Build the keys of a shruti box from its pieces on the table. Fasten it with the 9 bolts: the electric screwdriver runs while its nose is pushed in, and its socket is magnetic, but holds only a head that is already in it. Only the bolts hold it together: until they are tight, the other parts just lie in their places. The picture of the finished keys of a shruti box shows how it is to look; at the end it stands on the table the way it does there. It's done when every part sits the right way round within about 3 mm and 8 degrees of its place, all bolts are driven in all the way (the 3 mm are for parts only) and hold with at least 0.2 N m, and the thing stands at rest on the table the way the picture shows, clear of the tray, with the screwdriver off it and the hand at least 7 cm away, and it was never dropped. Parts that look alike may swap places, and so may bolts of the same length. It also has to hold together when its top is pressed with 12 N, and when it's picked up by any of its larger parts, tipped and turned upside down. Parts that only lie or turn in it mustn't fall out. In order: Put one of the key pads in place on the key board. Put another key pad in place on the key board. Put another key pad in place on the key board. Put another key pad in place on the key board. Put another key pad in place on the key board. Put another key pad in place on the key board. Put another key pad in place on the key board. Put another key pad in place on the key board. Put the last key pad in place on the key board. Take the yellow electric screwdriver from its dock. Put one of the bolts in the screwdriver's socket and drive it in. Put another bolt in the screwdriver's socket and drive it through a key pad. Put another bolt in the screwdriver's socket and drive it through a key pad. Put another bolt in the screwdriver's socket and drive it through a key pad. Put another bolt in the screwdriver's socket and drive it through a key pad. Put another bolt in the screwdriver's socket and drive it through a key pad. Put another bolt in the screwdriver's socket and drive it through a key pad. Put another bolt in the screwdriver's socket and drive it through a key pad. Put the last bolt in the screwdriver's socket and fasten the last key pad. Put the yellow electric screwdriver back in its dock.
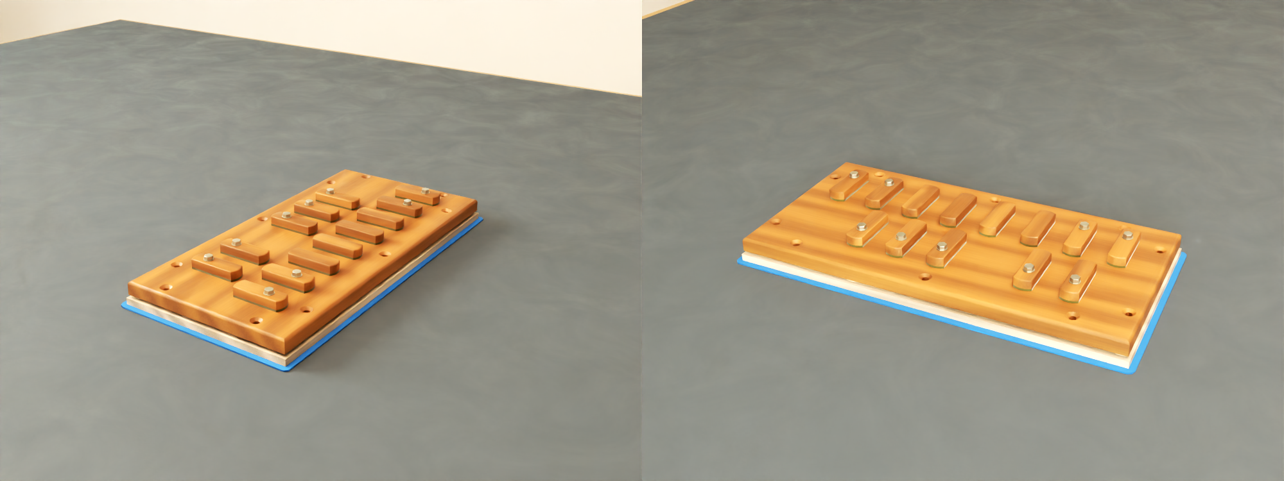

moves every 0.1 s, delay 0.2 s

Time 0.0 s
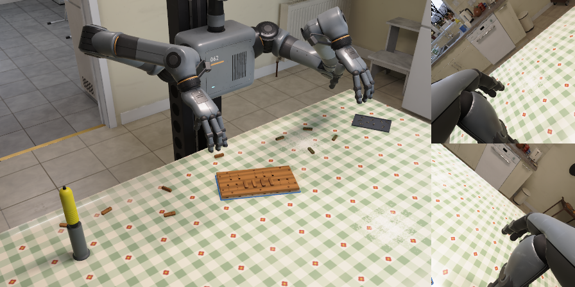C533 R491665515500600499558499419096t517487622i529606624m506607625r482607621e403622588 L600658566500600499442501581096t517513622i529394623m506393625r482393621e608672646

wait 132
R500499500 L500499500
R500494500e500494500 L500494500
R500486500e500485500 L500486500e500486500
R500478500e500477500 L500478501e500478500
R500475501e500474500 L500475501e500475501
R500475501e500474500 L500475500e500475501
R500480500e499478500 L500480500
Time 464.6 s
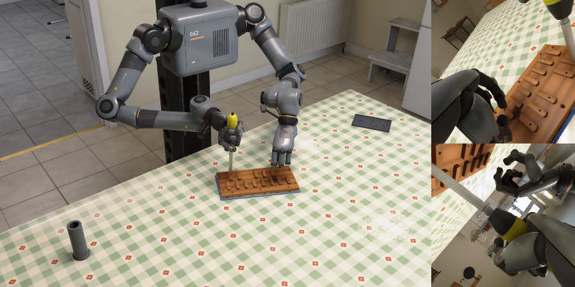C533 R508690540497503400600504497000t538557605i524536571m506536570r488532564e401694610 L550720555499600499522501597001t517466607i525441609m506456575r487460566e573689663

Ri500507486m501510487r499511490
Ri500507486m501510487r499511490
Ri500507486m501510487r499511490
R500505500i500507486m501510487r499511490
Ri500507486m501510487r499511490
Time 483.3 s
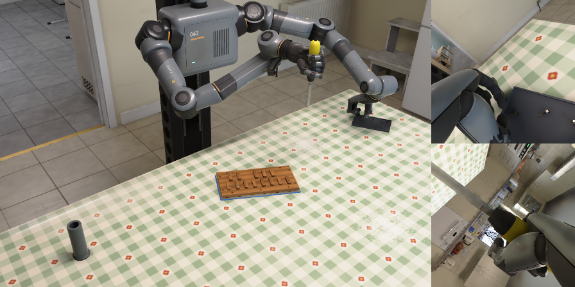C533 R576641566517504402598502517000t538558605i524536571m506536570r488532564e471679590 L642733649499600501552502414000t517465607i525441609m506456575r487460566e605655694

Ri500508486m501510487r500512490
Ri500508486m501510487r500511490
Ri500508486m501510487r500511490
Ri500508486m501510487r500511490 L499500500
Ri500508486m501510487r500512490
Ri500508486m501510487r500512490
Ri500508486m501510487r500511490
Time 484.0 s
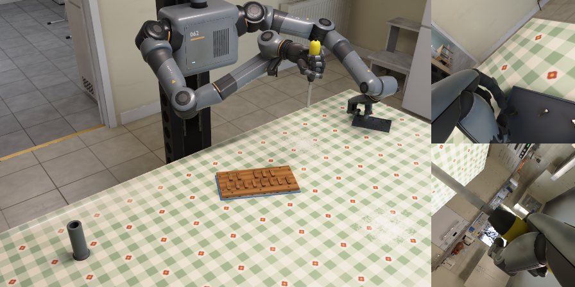C533 R576641566517503402598502517000t538558605i524536571m506536570r488532564e470679590 L642733649499600501552501415000t517465607i525441609m506456575r487460566e605655694

Ri500508486m501510487r500511490
Ri500508486m501510487r500511490
Ri500508486m501510487r500512490
Ri500508486m501510487r500512490
Ri500508486m501510487r500511490
Ri500508486m501510487r500511490
Ri500508486m501510487r500511490
Ri500508486m501510487r500512490
Ri500508486m501510487r500512490
Ri500508486m501510487r500511490
Ri500508486m501510487r500511490
Ri500508486m501510487r500511490
Ri500508486m501510487r500512490
Ri500508486m501510487r500512490
Ri500508486m501510487r500511490
Ri500508486m501510487r500511490
Ri500508486m501510487r500511490
Ri500508486m501510487r500512490
Ri500508486m501510487r500512490
Ri500508486m501510487r500511490
Ri500508486m501510487r500511490
Ri500508486m501510487r500511490
Ri500508486m501510487r500512490
Ri500508486m501510487r500512490
Ri500508486m501510487r500511490
Ri500508486m501510487r500511490
Ri500508486m501510487r500511490
Ri500508486m501510487r500512490
Ri500508486m501510487r500512490
Ri500508486m501510487r500511490
Ri500508486m501510487r500511490
Ri500508486m501510487r500511490 L500501501500502500500
Ri500508486m501510487r500512490 L501503502500504500500e501498499
Ri500508486m501510487r500512490 L501505502500505500500
Ri500508486m501510487r500511490 L501504502500505500500
Ri500508486m501510487r500511490 L500505502500504500500
Ri500508486m501510487r500511490 L500505502
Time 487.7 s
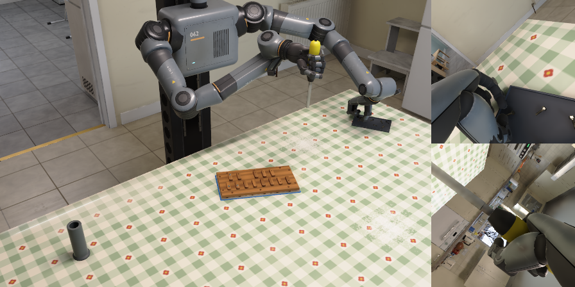C533 R576641566517503402598502517000t538558605i524536571m506536570r488532564e471680590 L642735650499600501546502411000t517465607i525441609m506456575r487460566e605655694

Ri500508486m501510487r500512490 L499505501
Ri500508486m501510487r500512490 L499505500
Ri500508486m501510487r500511490 L500504500
Ri500508486m501510487r500511490 L500500500
Ri500508486m501510487r500511490 Li500501501
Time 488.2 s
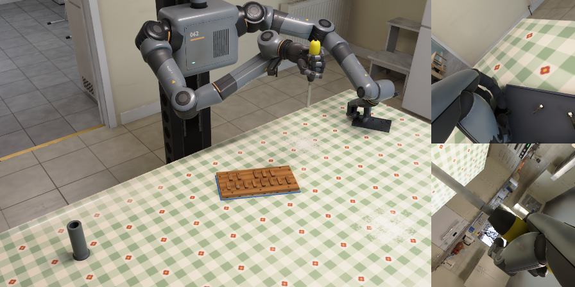C533 R576641566517503402598502517000t538558605i524536571m506536570r488532564e471680590 L642737650499600501545502411000t517465607i525441608m506456575r487460566e605656694

Ri500508486m501510487r500512490
Ri500508486m501510487r500512490
Ri500508486m501510487r500511490
Ri500508486m501510487r500511490
Ri500508486m501510487r500511490
Ri500508486m501510487r500512490 Li500499500
Ri500508486m501510487r500512490
Ri500508486m501510487r500511490
Ri500508486m501510487r500511490
Ri500508486m501510487r500511490
Ri500508486m501510487r500512490
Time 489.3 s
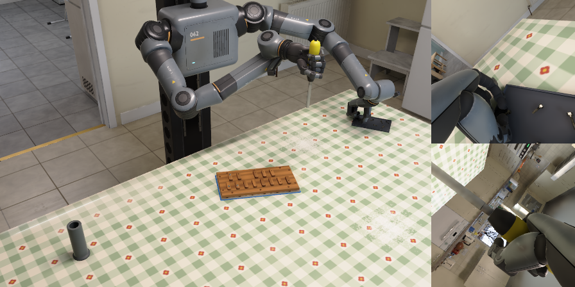C533 R576641566517503402598502517000t538558605i524536571m506536570r488532564e471680590 L642737650499600501545502411000t517465607i525442609m506456575r487460566e605656694

Ri500508486m501510487r500512490
Ri500508486m501510487r500511490
Ri500508486m501510487r500511490 L499500499
Ri500508486m501510487r500511490
Ri500508486m501510487r500512490 L500500499
Ri500508486m501510487r500512490 L501501500
Ri500508486m501510487r500511490 L501503501500499500500
Ri500508486m501510487r500511490
Ri500508486m501510487r500511490 Li500499501
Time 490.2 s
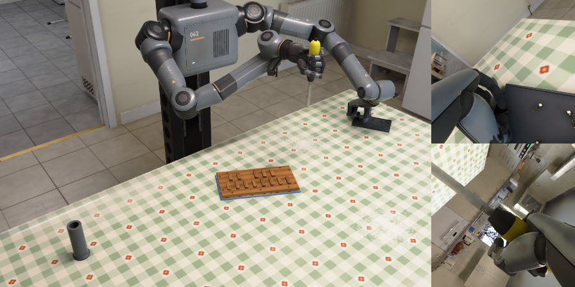C533 R576641566517503402598502517000t538558605i524536571m506536570r488532564e471680590 L643737650499600502545502411000t517465607i525442609m506456575r487460566e605656693

Ri500508486m501510487r500512490
Ri500508486m501510487r500512490 Li500500501
Ri500508486m501510487r500511490 Lt501497499i500502499m500500499r500500499
Ri500508486m501510487r500511490 Lt501494498i500505498m500500497r500500497
Ri500508486m501510487r500511490 Lt501493497i499506497
Ri500508486m501510487r500511490 Lt501494498i500505498m500500497r500500497
Ri500508486m501510487r500512490 L499500501500500499500t501495498i500504498m500500497r500500497
Ri500508486m501510487r500512490 Lm500500497
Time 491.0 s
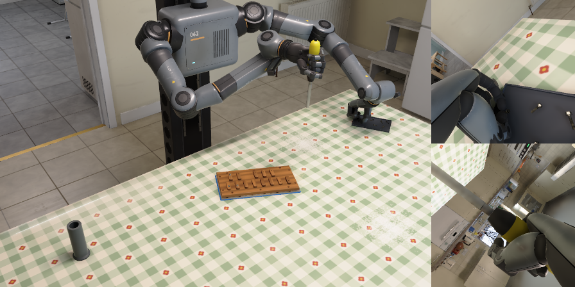C533 R576641566517504402598502517000t538558605i524536571m506536570r488532564e471680590 L643738650499600502546502411000t518461606i525446607m506456572r487460564e605656693

Ri500508486m501510487r500511490 Lm500500497r500500497
Ri500508486m501510487r500511490 Lt501495498i500505498m500500497r500500497
Ri500508486m501510487r500511490 Lm500500497
Ri500508486m501510487r500511490 L500499500m500500497r500499497
Ri500508486m501510487r500512490 L500498499t501499500i500502499m500500497r500499499
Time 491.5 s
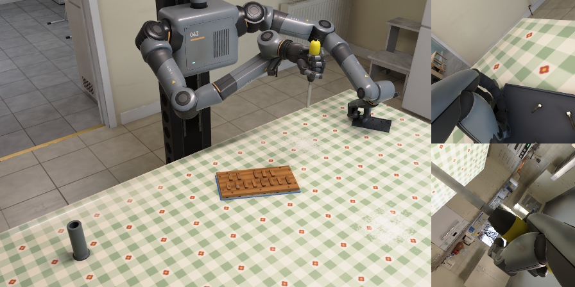C533 R576641566517503402598502517000t538558605i524536571m506536570r488532564e471680590 L643737650500600502545502411000t518459605i525447607m506456568r487460559e605656693

Ri500508486m501510487r500512490 L499496498500501500500i500501499m500499500
Ri500508486m501510487r500511490 L499494499m500500502r500500502
Ri500508486m501510487r500511490 L500492500m500500503
Ri500508486m501510487r500511490 L500491500i500502499r500500502
Ri500508486m501510487r500512490 L499490500t500499500r500500502
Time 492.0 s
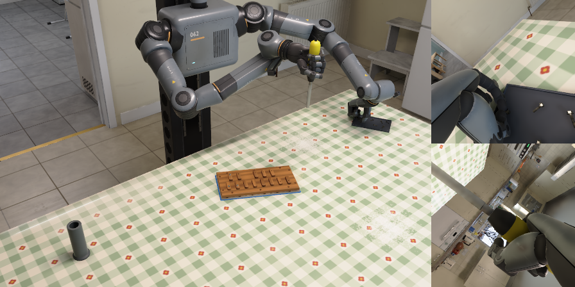C533 R576641566517504402598502517000t538558605i524536571m506536570r488532564e471680590 L642736650500600502545502411000t518459606i525447607m506456566r487459559e605655694

Ri500508486m501510487r500512490 L499489500m500500501
Ri500508486m501510487r500511490 L500490500
Ri500508486m501510487r500511490
Ri500508486m501510487r500511490
Ri500508486m501510487r500511490
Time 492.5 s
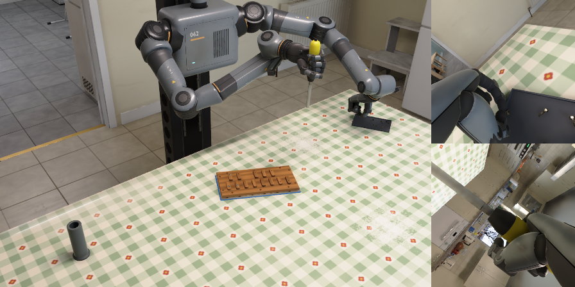C533 R576641566517503402598502517000t538558605i524536571m506536570r488532564e471680590 L642731649500600502545502411000t517459606i524447608m506456568r487459561e605653695

Ri500508486m501510487r500512490
Ri500508486m501510487r500512490
Ri500508486m501510487r500511490
Ri500508486m501510487r500511490
Ri500508486m501510487r500511490
Ri500508486m501510487r500512490
Ri500508486m501510487r500512490
Ri500508486m501510487r500511490
Ri500508486m501510487r500511490
Ri500508486m501510487r500511490
Ri500508486m501510487r500512490
Ri500508486m501510487r500512490
Ri500508486m501510487r500511490
Ri500508486m501510487r500511490
Ri500508486m501510487r500511490 L500504500
Ri500508486m501510487r500511490 L500511499
Ri500508486m501510487r500512490 L500515499
Ri500508486m501510487r500512490 L500512500
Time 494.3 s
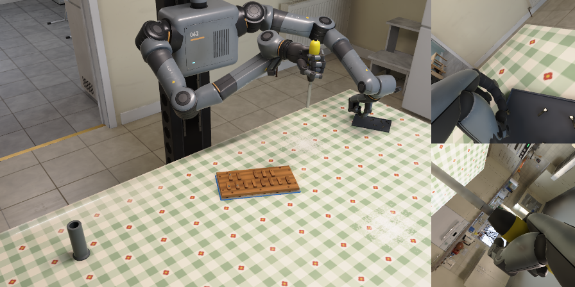C533 R576641566517503402598502517000t538558605i524536571m506536570r488532564e471680590 L643733649500600502545502411000t517459606i524447608m506456568r487459561e605654694

Ri500508486m501510487r500511490 L500507500i500501499
Ri500508486m501510487r500511490 Lt500501500i500499500
Ri500508486m501510487r500511490
Ri500508486m501510487r500512490 Lt500502500i500498500
Ri500508486m501510487r500512490 Lt500503500i500497500
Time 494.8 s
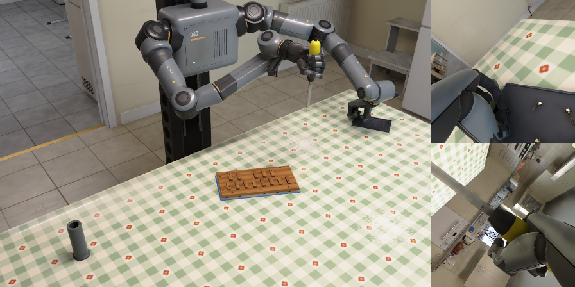C533 R576641566517503402598502517000t538558605i524536571m506536570r488532564e471680590 L643737649500600502545502411000t517460606i525446608m506456568r487459561e604656693

Ri500508486m501510487r500511490 Lt500505501i501495501m500500502r500500502
Ri500508486m501510487r500511490 Lt500505501i500495501m500500504r500501504
Ri500508486m501510487r500511490 Lt500504501m500500505r500501504
Ri500508486m501510487r500511490 Lt500503501m500500504r500501503
Ri500508486m501510487r500512490 Lr500500502
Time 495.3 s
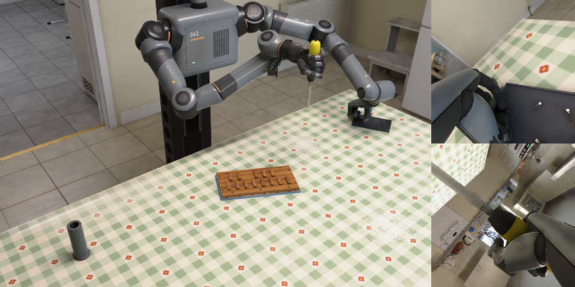C533 R576641566517503402598502517000t538558605i524536571m506536570r488532564e471680590 L643737649500600502545502411001t517465607i525441609m506456572r487460564e604656693

Ri500508486m501510487r500512490 L500498500
Ri500508486m501510487r500511490 L500495500m500500501
Ri500508486m501510487r500511490 L500492500
Ri500508486m501510487r500511490 L499490500
Ri500508486m501510487r500512490 L499491500
Ri500508486m501510487r500512490
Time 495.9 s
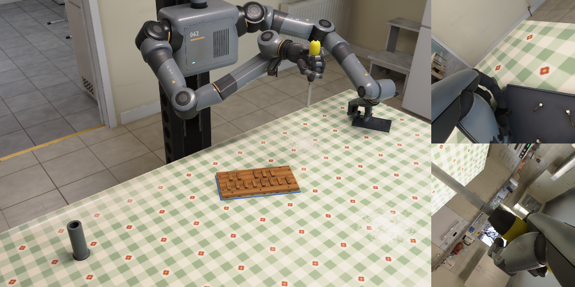C533 R576641566517503402598502517000t538558605i524536571m506536570r488532564e471680590 L643734649500600502545502411003t517467608i525440609m506456575r487460566e605655694

Ri500508486m501510487r500511490
Ri500508486m501510487r500511490
Ri500508486m501510487r500511490
Ri500508486m501510487r500511490
Ri500508486m501510487r500512490
Ri500508486m501510487r500512490
Ri500508486m501510487r500511490
Ri500508486m501510487r500511490
Ri500508486m501510487r500511490
Ri500508486m501510487r500512490
Ri500508486m501510487r500512490
Ri500508486m501510487r500511490
Ri500508486m501510487r500511490
Ri500508486m501510487r500511490
Ri500508486m501510487r500512490
Ri500508486m501510487r500512490
Ri500508486m501510487r500511490
Ri500508486m501510487r500511490
Ri500508486m501510487r500511490
Ri500508486m501510487r500511490
Ri500508486m501510487r500512490
Ri500508486m501510487r500512490
Ri500508486m501510487r500511490
Ri500508486m501510487r500511490
Ri500508486m501510487r500511490
Ri500508486m501510487r500512490
Ri500508486m501510487r500512490
Ri500508486m501510487r500511490
Ri500508486m501510487r500511490
Ri500508486m501510487r500511490
Ri500508486m501510487r500512490
Ri500508486m501510487r500512490
Ri500508486m501510487r500511490
Ri500508486m501510487r500511490
Ri500508486m501510487r500511490
Ri500508486m501510487r500512490
Ri500508486m501510487r500512490
Ri500508486m501510487r500511490
Ri500508486m501510487r500511490
Ri500508486m501510487r500511490
Ri500508486m501510487r500511490
Ri500508486m501510487r500512490 L500497501500499500500
Ri500508486m501510487r500512490 L499485501500495500500
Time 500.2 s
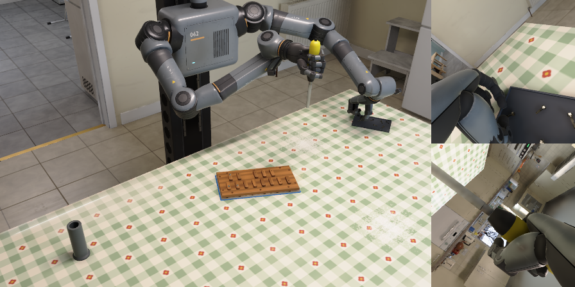C533 R576641566517503402598502517000t538558605i524536571m506536570r488532564e471680590 L643733649500600502545502411003t517467608i525440609m506456575r487460566e605654694

Ri500508486m501510487r500511490 L498474501500490500500t500501500i500499500
Ri500508486m501510487r500511490 L497476502500480500500
Ri500508486m501510487r500511490 L497485503500472500500i500499500
Ri500508486m501510487r500512490 L497491504500468501500
Ri500508486m501510487r500512490 L497492504500468501500t500501500i500499500
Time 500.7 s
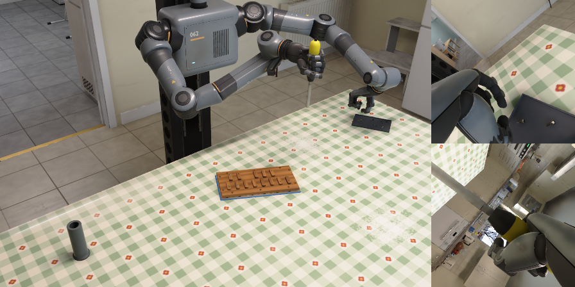C533 R576641566517503402598502517000t538558605i524536571m506536570r488532564e471680590 L642724649500600502568501427004t517468608i525439609m506456575r487460566e606651696

Ri500508486m501510487r500511490 L497492505500468500500
Ri500508486m501510487r500511490 L496492505500468500500t500501500i500499500
Ri500508486m501510487r500511490 L496492505499468500500e500489519
Ri500508486m501510487r500512490e500500500 L497492504499468500500t500501500i500499500
Ri500508486m501510487r500512490 L497492504499467500500e499486524
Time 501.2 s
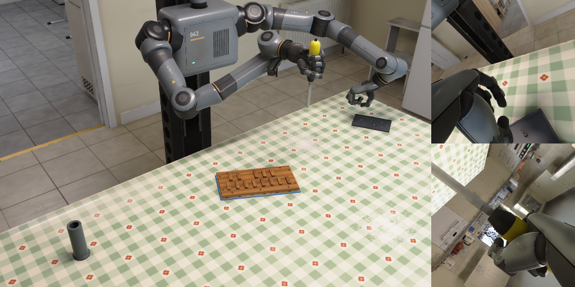C533 R576641566517504402598502517000t538558605i524536571m506536570r488532564e470679590 L642720651499600501598502478005t517469608i525438609m506456575r487460566e606648704

Ri500508486m501510487r500511490e502503500 L496493504500468501500t500501500i500499500
Ri500508486m501510487r500511490 L497490504499468500500e496480527
Ri500508486m501510487r500511490 L495493505499468500500t500501500i500499500
Ri500508486m501510487r500511490 L496491504499468500500
Ri500508486m501510487r500512490 L496493504500468500500t500501500i500499500
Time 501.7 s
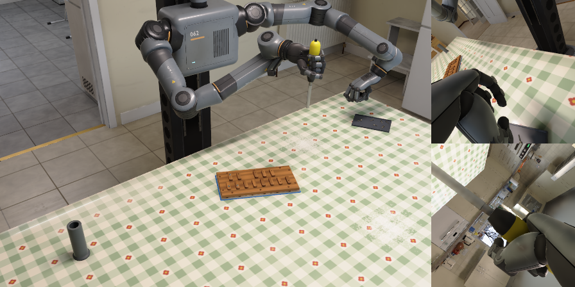C533 R576640566517503402598502517000t538558605i524536571m506536570r488532564e470679591 L641715654499600500592501538007t517470607i525437609m506456575r487460566e604639718

Ri500508486m501510487r500512490 L496492503500468500500
Ri500508486m501510487r500511490 L496492503499468500500t500501500i500499500
Ri500508486m501510487r500511490 L497492504499468500500
Ri500508486m501510487r500511490 L497493504499468500500t500501500
Ri500508486m501510487r500512490 L499495503500468500500
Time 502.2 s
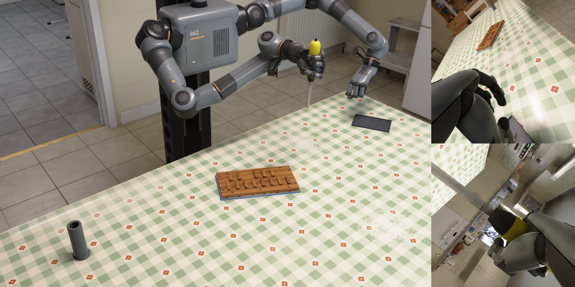C533 R576641566517503402598502517000t538558605i524536571m506536570r488532564e470679591 L640711657498600499554502584008t517471607i526436609m506456575r487460566e598624730

Ri500508486m501510487r500512490 L501497503500468500500t500501500i500499500
Ri500508486m501510487r500511490 L504500502500468500500e486482508
Ri500508486m501510487r500511490 L507503501500468499500
Ri500508486m501510487r500511490 L512506500500469499500
Ri500508486m501510487r500512490 L516509500500470499500t500501500
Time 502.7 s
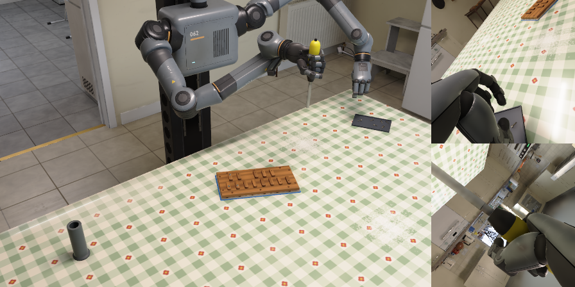C533 R576641566517503402598502517000t538558605i524536571m506536570r488532564e471680590 L641711659499600499496501600010t517472607i526435609m506456575r487460566e591613735

Ri500508486m501510487r500512490 L518511498499476499500
Ri500508486m501510487r500511490 L517511497499482499500
Ri500508486m501510487r500511490 L517512497500484500500
Ri500508486m501510487r500511490 L517513497500484500500
Ri500508486m501510487r500512490 L518516497500483499500
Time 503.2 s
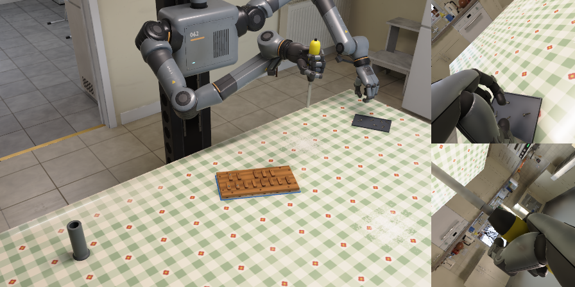C533 R576641566517504402598502517000t538558605i524536571m506536570r488532564e471680590 L650716658499600499455501589010t517473607i526435609m506456575r487460566e592614733

Ri500508486m501510487r500512490 L522520497500482499500
Ri500508486m501510487r500511490 L524523497500481499500e509546509
Ri500508486m501510487r500511490 L520525498500485498500
Ri500508486m501510487r500511490 L512528501500491498500
Ri500508486m501510487r500512490 L505520500
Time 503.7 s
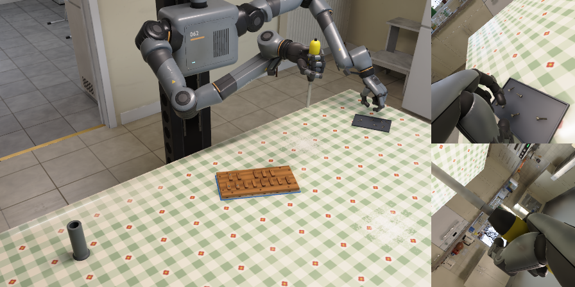C533 R576641566517504402598502517000t538558605i524536571m506536570r488532564e470679591 L659727657499600499430501571011t517473607i526435609m506456575r487460566e597633736

Ri500508486m501510487r500512490
Ri500508486m501510487r500511490
Ri500508486m501510487r500511490
Ri500508486m501510487r500511490
Ri500508486m501510487r500512490
